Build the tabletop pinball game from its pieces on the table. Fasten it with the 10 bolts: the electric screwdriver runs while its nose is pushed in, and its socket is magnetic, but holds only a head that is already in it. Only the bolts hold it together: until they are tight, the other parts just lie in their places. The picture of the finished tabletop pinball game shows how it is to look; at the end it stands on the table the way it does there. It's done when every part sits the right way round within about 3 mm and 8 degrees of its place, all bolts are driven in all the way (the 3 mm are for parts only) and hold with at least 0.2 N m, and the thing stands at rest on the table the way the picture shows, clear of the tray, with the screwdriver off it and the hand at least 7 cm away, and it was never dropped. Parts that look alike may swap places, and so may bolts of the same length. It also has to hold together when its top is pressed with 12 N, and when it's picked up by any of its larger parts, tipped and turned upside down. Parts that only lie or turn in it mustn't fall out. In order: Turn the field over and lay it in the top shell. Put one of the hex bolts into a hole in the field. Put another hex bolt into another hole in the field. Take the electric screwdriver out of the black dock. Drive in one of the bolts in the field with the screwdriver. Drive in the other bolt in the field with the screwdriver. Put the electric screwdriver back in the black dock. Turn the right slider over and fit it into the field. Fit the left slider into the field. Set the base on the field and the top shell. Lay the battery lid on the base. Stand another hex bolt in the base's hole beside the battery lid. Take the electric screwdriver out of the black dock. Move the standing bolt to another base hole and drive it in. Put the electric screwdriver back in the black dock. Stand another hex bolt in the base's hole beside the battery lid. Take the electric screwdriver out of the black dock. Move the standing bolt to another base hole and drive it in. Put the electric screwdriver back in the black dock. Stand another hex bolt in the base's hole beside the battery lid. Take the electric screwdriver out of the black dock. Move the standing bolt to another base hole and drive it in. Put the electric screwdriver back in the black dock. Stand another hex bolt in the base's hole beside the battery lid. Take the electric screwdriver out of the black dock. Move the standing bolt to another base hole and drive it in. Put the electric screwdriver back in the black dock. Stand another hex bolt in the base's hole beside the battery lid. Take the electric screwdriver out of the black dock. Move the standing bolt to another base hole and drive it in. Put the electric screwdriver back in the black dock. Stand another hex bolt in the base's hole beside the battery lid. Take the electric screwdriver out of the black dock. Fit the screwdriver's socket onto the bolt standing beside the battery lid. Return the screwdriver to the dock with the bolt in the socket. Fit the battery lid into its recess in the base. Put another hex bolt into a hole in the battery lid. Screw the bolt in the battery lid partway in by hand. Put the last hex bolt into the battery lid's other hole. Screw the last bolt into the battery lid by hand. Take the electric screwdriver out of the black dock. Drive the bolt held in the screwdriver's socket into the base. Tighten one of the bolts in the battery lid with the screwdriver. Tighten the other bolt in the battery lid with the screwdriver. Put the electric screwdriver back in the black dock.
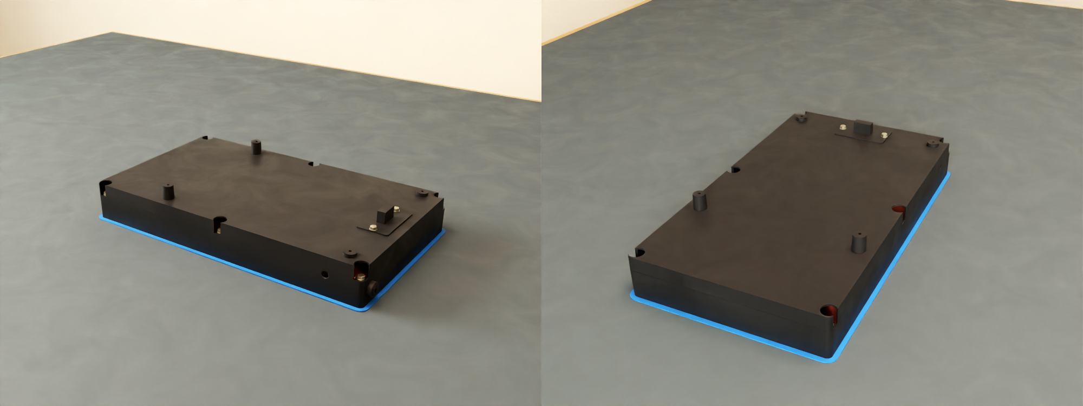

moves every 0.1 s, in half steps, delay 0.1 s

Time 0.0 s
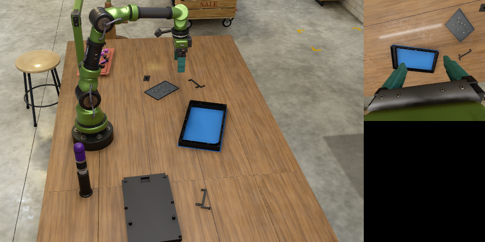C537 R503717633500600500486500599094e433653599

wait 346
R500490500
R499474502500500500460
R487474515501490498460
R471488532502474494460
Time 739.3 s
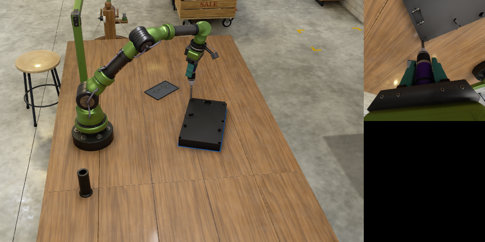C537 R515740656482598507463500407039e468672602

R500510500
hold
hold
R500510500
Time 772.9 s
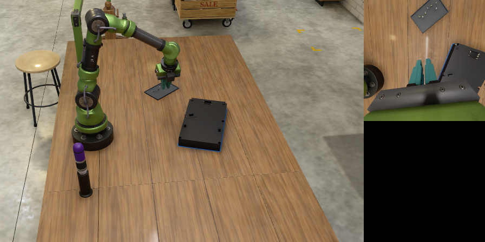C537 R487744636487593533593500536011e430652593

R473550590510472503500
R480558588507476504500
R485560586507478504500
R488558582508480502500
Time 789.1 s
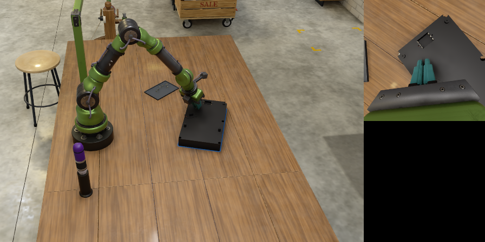C537 R525771636529588537578500438006e457663599

hold
hold
hold
hold
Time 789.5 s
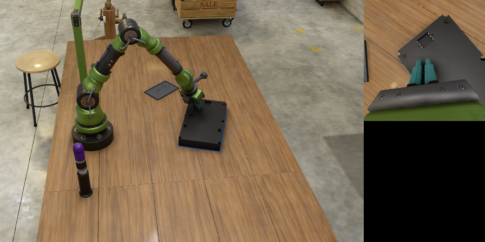C537 R525771636529588537578500438010e457663599

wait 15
R500498500
R498488499503500499500
R497476497506500496500
R492476491514500490500
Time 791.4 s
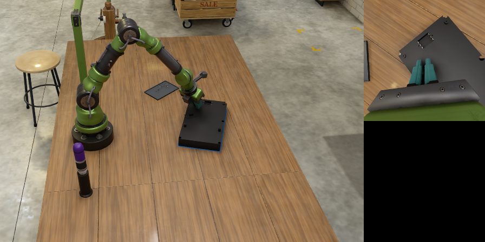C537 R525769636530587538579500438010e456663599

R486480485522500484500e486490432
R483484480525500481500
R484486478524500478500
R484486478523500480500
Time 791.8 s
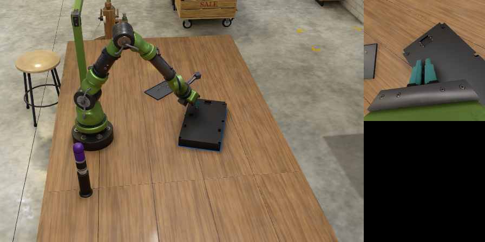C537 R522765633540576551578501438010e453661586

R484484478525498481500
R485482476529498476500e495504475
R483486474530500474500
R484500478524502478500
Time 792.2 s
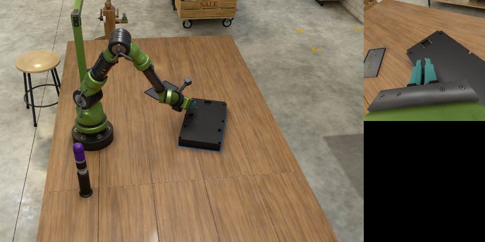C537 R518761627551557565579501438010e452662574

R488514484515500486500
R494522492506498494500
R498522499
R499512502500500500500
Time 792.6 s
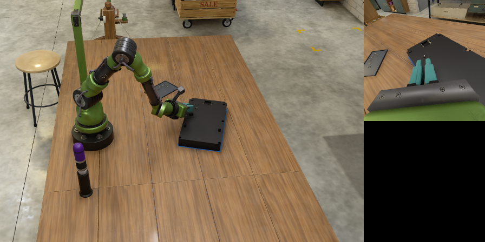C537 R516764625555545570579500438010e456667568

hold
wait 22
R500500500500500500504
R506502506500502500500
R515504518500506500500
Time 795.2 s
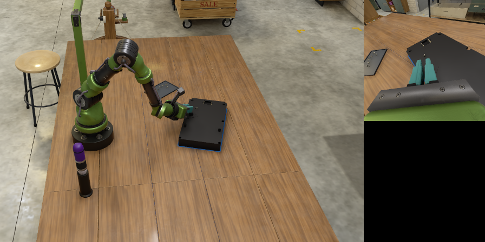C537 R516765625555545570579500438010e457668567

R523504526500508500500
R526504530500510500500
R526506530500510500500
R525508527500508500500
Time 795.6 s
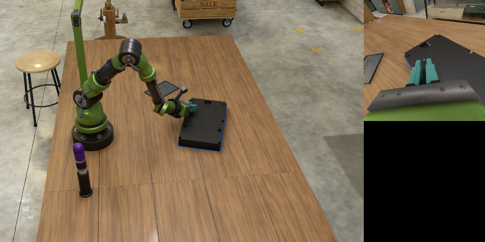C537 R520766630559545567575500434014e461669571

R519512521
R510514516500502500500
R505510510
R503506505
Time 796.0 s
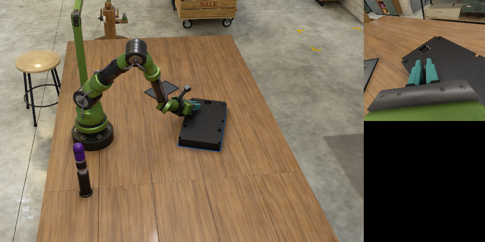C537 R524768635561545565572500431014e465671575

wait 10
R500502500
R501502503
hold
hold
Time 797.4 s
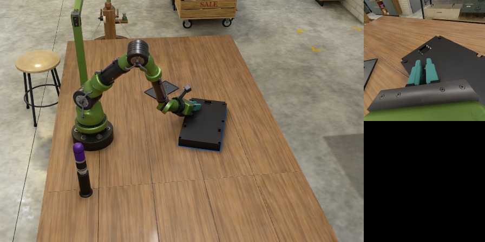C537 R525769636562545564572500431014e466672575

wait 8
R499500497
hold
hold
R500502500
hold
R500502500500500500486
hold
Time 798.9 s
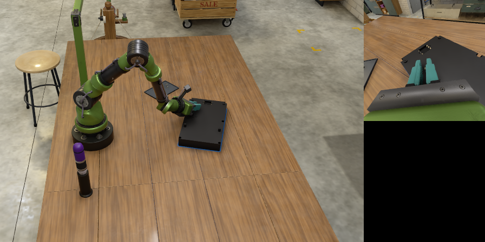C537 R525769636562545564572500431014e466672575

hold
hold
hold
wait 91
R498494499
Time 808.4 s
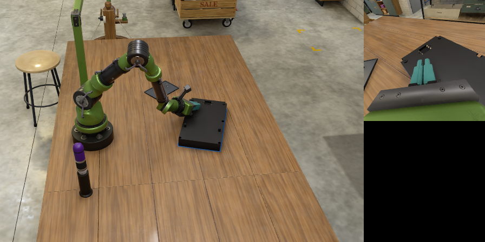C537 R525769636562545565572500431006e466672575

R496478499497498501500
R483470493494492506500
R464474482485482514500e440460483
R453482476479476519500
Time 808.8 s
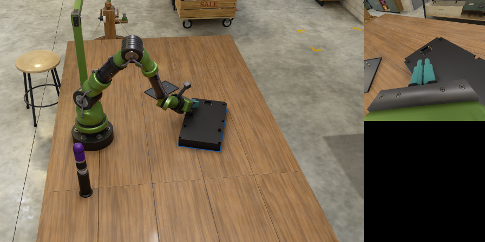C537 R522765634557550565575500434006e462668575

R456492475477476518500e449474477
R460496474476478515500
R464496474474476517500e463472530
R466498474471472518500e469472562
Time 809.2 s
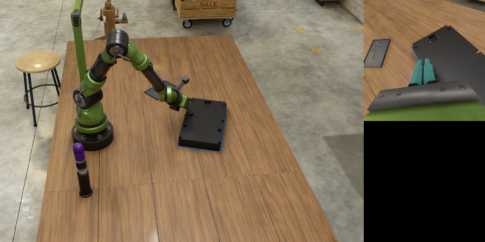C537 R512763628539567563586499448006e450661572

R464500474467470517500
R469502471463468515500
R476502469459466516500
R485502470456464513500
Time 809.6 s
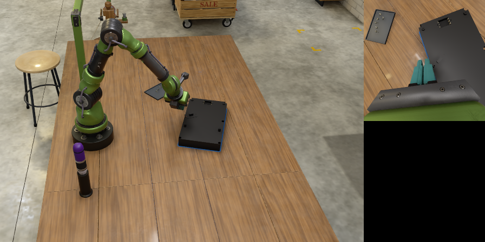C537 R506762622516585549595499470006e444657583

R495500471455464509500
R505500472454464506500
R514500475454464504500
R526500477456464500500
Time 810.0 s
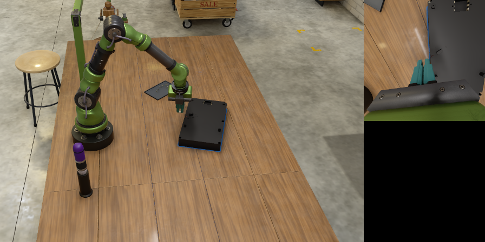C537 R505762616501598520600499497006e445657590

R537502478457464497500
R542502482460468493500
R542504488466472493500
R536512493475478494500
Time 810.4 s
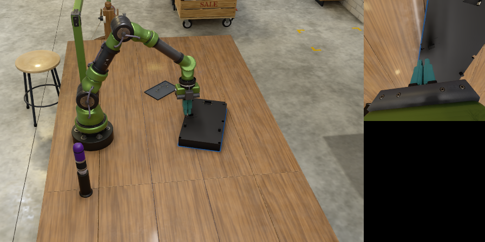C537 R513763612503599489598500522006e451660597

R527520494483486494500
R516522497490492497500
R505522497
R500514500
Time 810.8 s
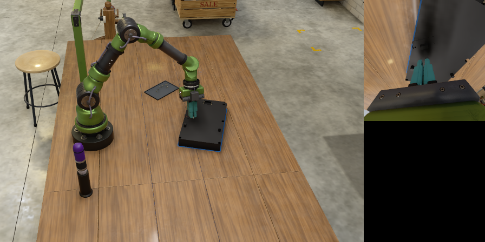C537 R518767611507597479595500531006e456663601

hold
hold
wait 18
R498502499
R498508499
